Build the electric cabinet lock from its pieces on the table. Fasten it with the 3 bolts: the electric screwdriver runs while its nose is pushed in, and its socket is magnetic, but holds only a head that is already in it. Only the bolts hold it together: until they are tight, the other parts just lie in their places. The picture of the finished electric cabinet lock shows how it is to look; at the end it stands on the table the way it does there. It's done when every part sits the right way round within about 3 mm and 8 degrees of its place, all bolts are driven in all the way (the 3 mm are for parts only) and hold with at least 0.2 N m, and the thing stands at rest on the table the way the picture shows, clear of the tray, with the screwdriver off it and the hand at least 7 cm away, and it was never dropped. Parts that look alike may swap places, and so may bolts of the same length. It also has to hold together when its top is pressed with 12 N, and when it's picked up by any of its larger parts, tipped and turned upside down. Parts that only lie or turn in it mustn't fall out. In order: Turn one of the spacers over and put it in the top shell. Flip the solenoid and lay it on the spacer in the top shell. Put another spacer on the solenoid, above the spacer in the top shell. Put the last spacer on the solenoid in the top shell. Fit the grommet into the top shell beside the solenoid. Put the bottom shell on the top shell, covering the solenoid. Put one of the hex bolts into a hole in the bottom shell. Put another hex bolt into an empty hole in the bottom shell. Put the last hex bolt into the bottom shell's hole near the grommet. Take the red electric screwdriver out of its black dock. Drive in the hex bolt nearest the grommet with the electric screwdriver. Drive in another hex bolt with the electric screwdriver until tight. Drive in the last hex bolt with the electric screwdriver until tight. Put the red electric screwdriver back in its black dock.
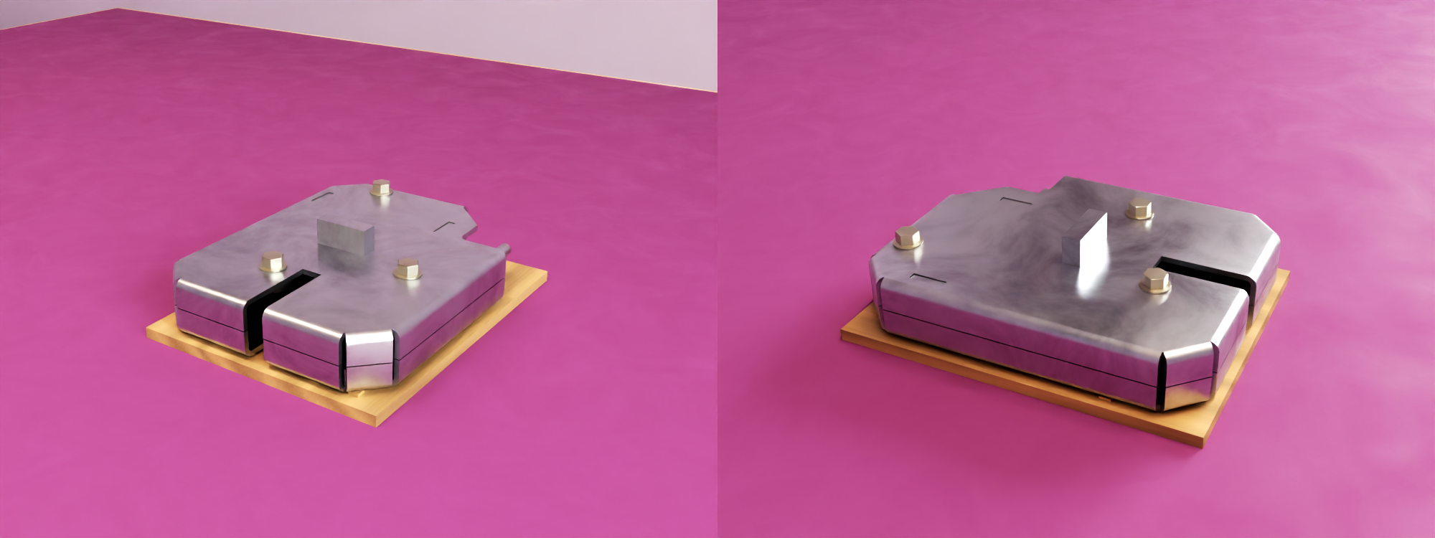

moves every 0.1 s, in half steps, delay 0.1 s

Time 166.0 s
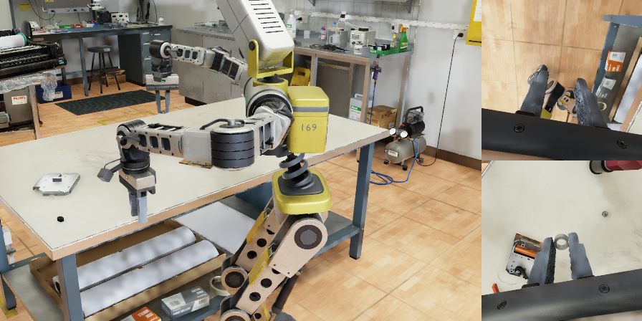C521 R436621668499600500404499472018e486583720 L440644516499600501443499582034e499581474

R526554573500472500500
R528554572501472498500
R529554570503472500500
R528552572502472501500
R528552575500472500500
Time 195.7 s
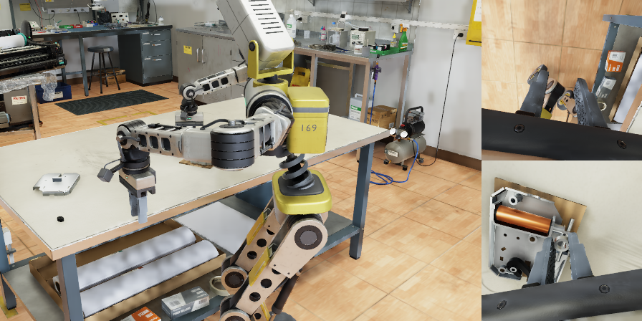C521 R456665715500600500400500498018e526588729 L441644516499600500443499582034e499581474

R582494553501550498500
R574496549501548498500
R555512537498536499500
R533530526500522500500
R517536514
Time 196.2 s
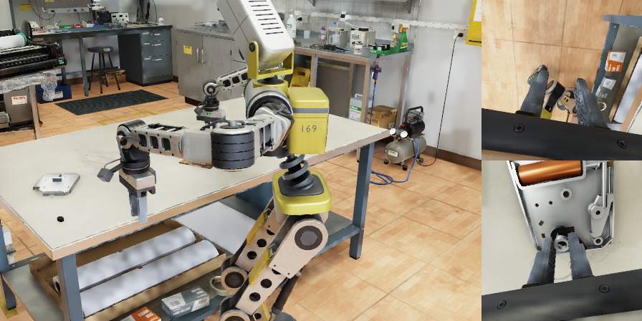C521 R474665726500600499407500536018e541584726 L441644516499600500443499582034e499581474

R506532502500502500500
R500520500
hold
hold
hold
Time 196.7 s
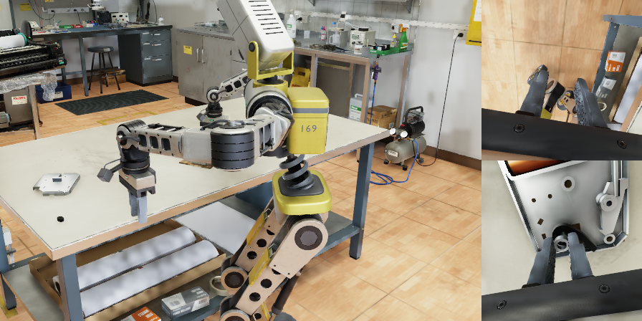C521 R476672728500600499409500540018e540584727 L441644516499600500443499582034e499581474

hold
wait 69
R500504500507500498500
R499508502512500495500
R497508500
R499506502
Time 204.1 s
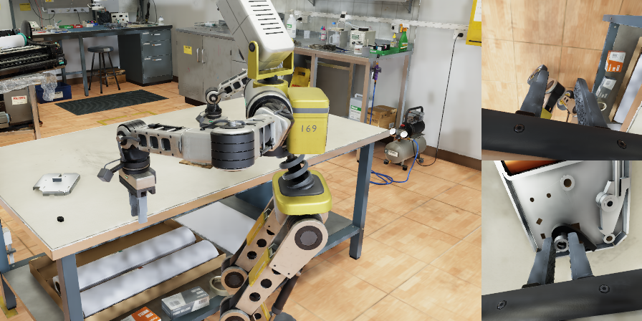C521 R476673728502600505408500540018e539584727 L440644516499600500443499582034e499581474

R502504501
R500506500
R500508500
R499510502
R500510500
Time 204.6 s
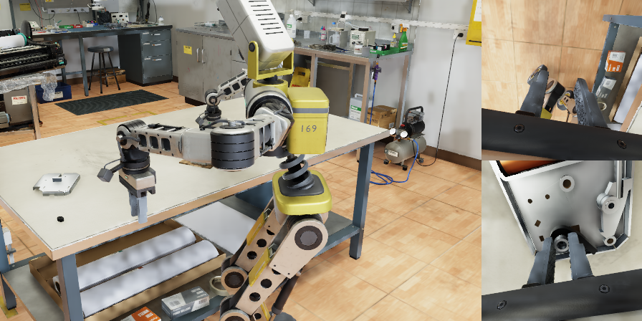C521 R476675729502600505408500540018e537585727 L441644516499600500443499582034e499581474

R500510500
R500508500
R500506500
R500504500
hold
hold
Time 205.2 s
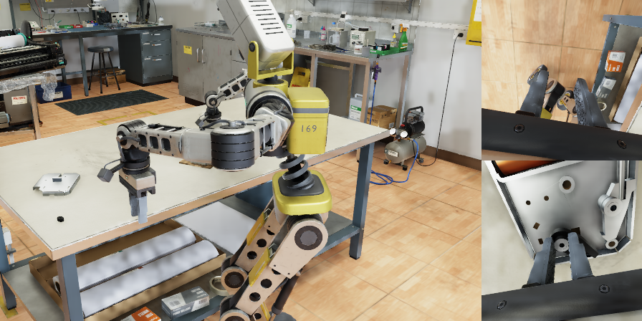C521 R476676729502600505408500540018e536585728 L441644516499600500443499582034e499581474

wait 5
R500504500500500500515
R500504500500500500504
hold
hold
R500496500
R500468503e520502496
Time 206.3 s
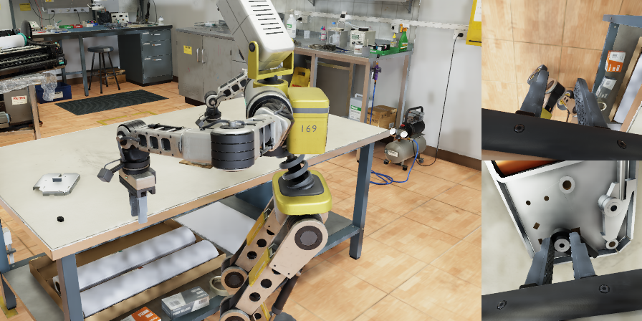C521 R476676729502600505408500540021e536585728 L441644516499600500443499582034e499581474

R499438504
R499428502
R500436500
R500462500
R500488500
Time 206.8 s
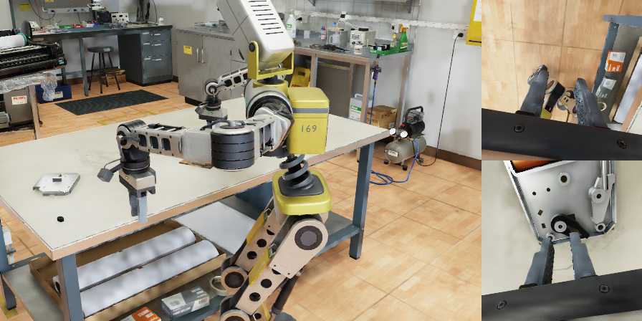C521 R475662729502600505409500540022e542584726 L440644516499600500443499582034e499581474

hold
hold
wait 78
L502500501
L510500516
L518500534
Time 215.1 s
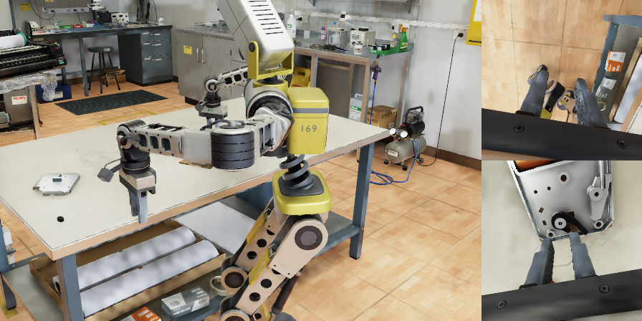C521 R475661729502600505409500540022e543583726 L441644517499600500443499582034e499581474

L529498552
L538498563
L544500568e478484510
Re502504501 L543502569
L538502563
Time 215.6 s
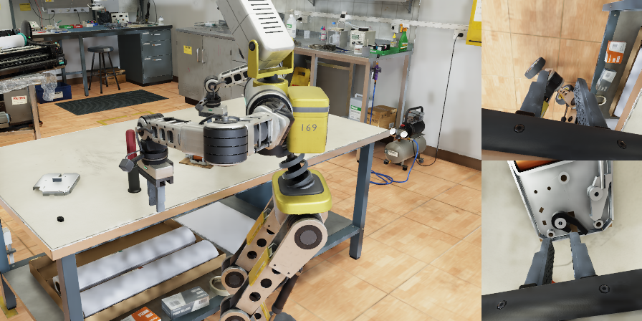C521 R476661729502600505409500540022e543583726 L451644534499600500443499582034e493578476

L533502550
L520500528
hold
hold
hold
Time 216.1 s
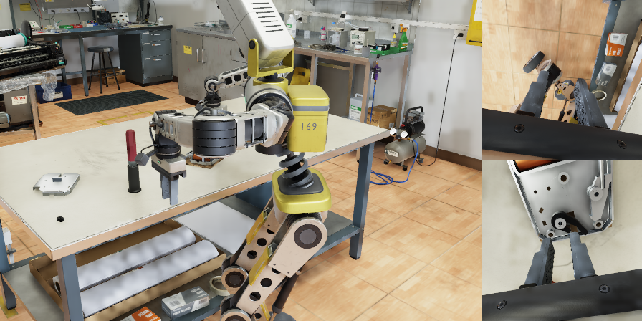C521 R475661729502600505409500540022e543584726 L456644541500600500443499582034e490577478

hold
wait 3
B500500499
R503500503 L497500503 B500500494
R513500506500502500500 L493500508500504500500 B500500484
R526500512500506500500 L488500516500506500500 B500500473
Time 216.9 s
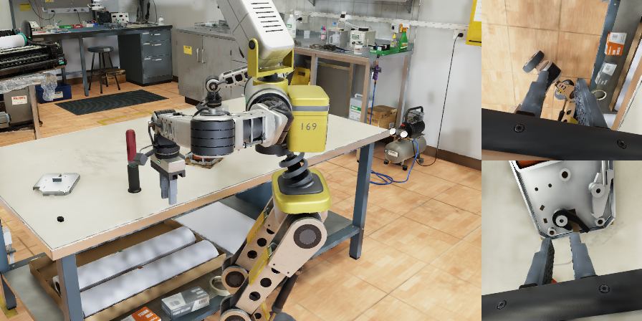C521 R479661731502600505410500543022e547584725 L454644543500600501446499584034e486577480

R537500515500508500500 L485500524500508500500 B500500463
R542500515500510500500 L483500528500508500500 B500500454
R543500512500510500500 L485500526500508500500 B500500445
R539500510500508500500 L487500525500508500500 B500500437
R536500506500506500500e526498481 L492500524500508500500 B500500431
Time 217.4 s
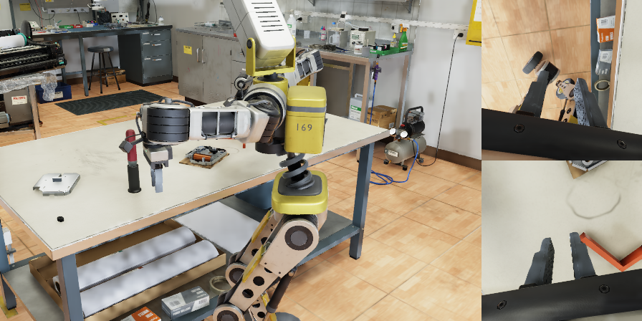C521 R511661740504600504422500563022e570581719 L443644564500600501466499594034e465575493

R530500503500506500500 L494500519500508500500 B500500427
R526500502500506500500 L497500516 B500500424
R520500500500504500500 L496500514500504500500 B500500422
R513500498500502500500 L499500510 B500500421
R507500498 B500500422
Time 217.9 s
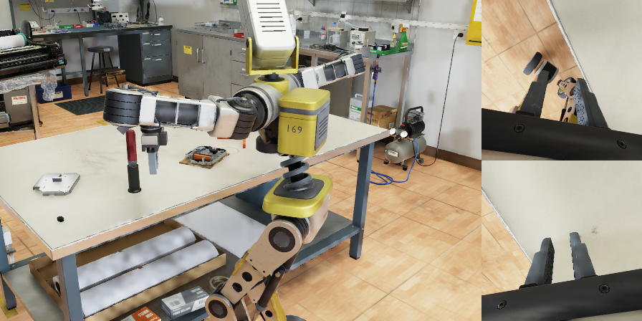C521 R564661739505600503450500587022e612580693 L437645599501600500502500600034e430574529

R500500500 L500500500 B500500425
R493500503 L499500496 B500500429
R487500505500498500500 L499500490500498500500 B500500435
R482500507500496500500 L499500486500496500500 B500500441
R476500510500494500500 L496500482500494502500 B500500449
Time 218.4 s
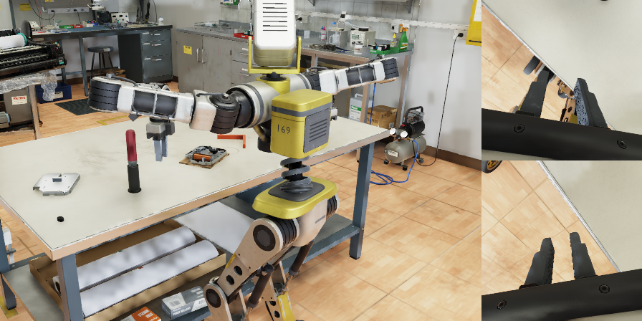C521 R594661729505600502471500596022e630580675 L439644621501600500525500597034e417575552

R471500513500494500500 L493500478500494502500 B500500458
R467500517500492500500 L494500474500492500500 B500500468
R464500518500492500500 L493500473500490500500e504500465 B500500479
R460500519500492498500 L492500471500492500500 B500500489
R459500520500490498500 L492500471500492500500
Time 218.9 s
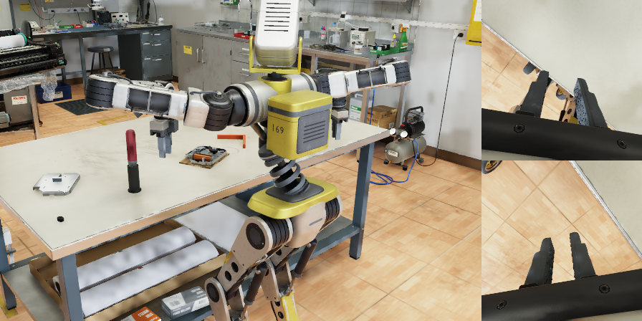C521 R601661725506600501477500597022e638582670 L440644626500600500530500595034e412576561

R464500518500492500500 L492500473500492500500
R476500512500496500500 L495500483500494500500
R487500508500496500500 L498500490
hold
hold
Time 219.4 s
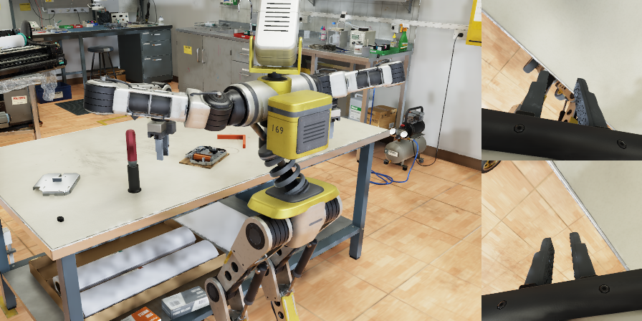C521 R595661728506600502471500596022e636583675 L439644622500600500526500597034e413577556

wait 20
E502500
E517500
E543500
E576500
E607500
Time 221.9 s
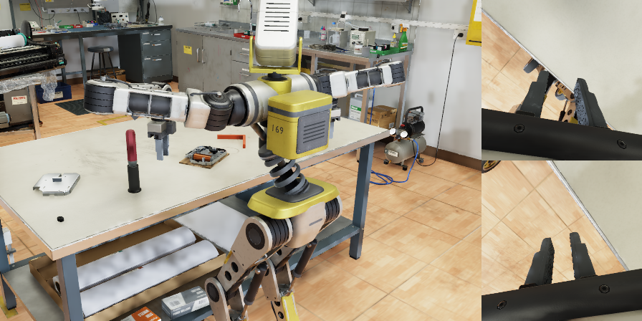C521 R595661728506600502472500596022e636583675 L439644622500600500526500597034e413577556

E632500
E646500
E649500
E641500
E623500
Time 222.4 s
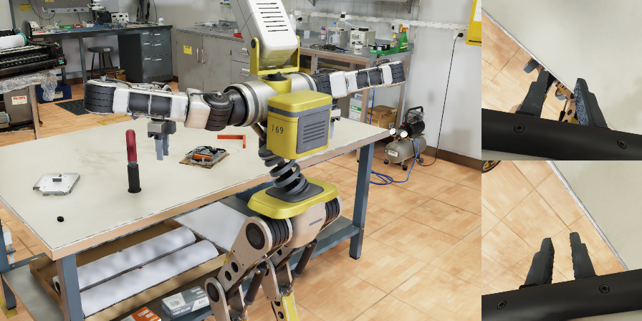C521 R595661728506600502472500596022e636583675 L439644622500600500526500597034e413577556

E596500
E561500
hold
hold
hold
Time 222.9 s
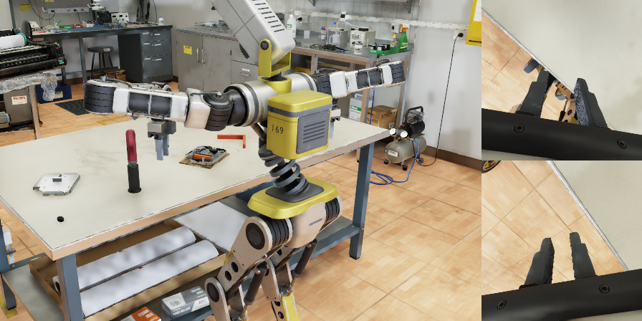C521 R595661728506600502472500596022e636583675 L439644622500600500526500597034e413577556

hold
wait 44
L500500500500500500508
R487492500 L487502491500488500500
R468478498499500503500 L467506483500470500500
R447466498 L446512474500454500500
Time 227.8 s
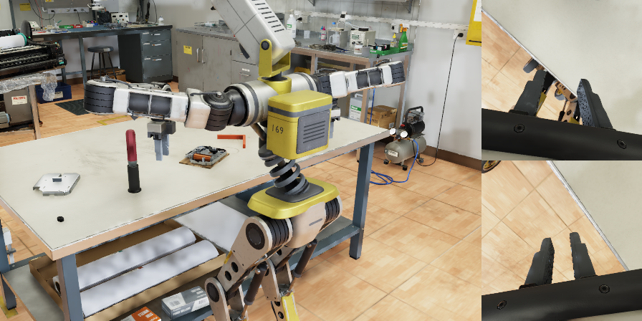C521 R594660728506600502472500596022e636583675 L438645621500600500523500597042e413578555

R432460499499500503500 L433514469500442500500
R423456499497500504500 L426514466500434500500
R421454500498500505500 L423514463500432500500
R431460501 L425514462500434500500
R445468501499500503500 L426514461499434503500
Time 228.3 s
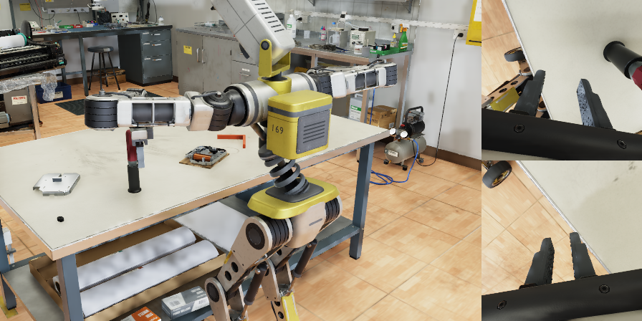C521 R574648728502600501472500596022e630587686 L418648612500600500463500593042e418585539

R466482499 L428516460499434503500
R487494500 L429518462500434500500
L426518464500434500500
L421516464500434500500
L419514465501434502500
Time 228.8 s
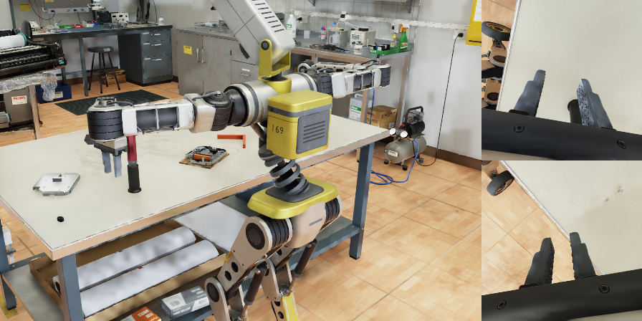C521 R568645728501600500472500596022e628587689 L398653601500600500415500553042e421588533

L419514465499434503500
L422514466498434501500e494492510
Re502502499 L426514464500434500500
L427514463501434502500e493494513
Re500506500 L430514464501434502500
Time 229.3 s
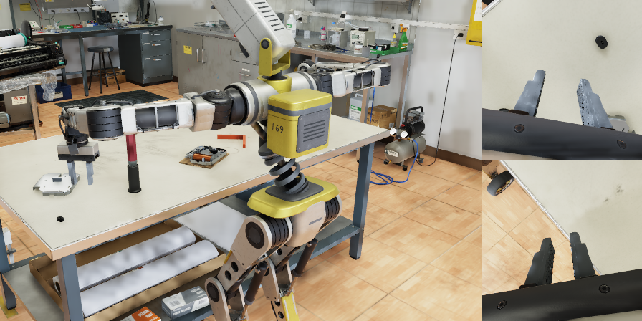C521 R568645728501600500472500596022e628587689 L378657592500600500400500498042e420588535

L442520469500446500500e489494522
Re500506500 L459532476498460501500
L475534486499478503500
L492536488500492500500
L497522495
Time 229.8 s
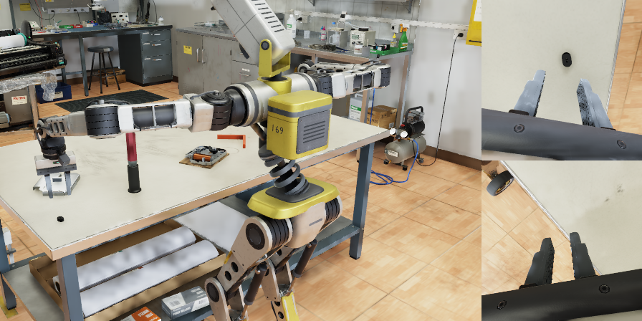C521 R568645728501600500472500596022e628588689 L365664585500600500410500456042e417589540

L501510497
hold
hold
hold
hold
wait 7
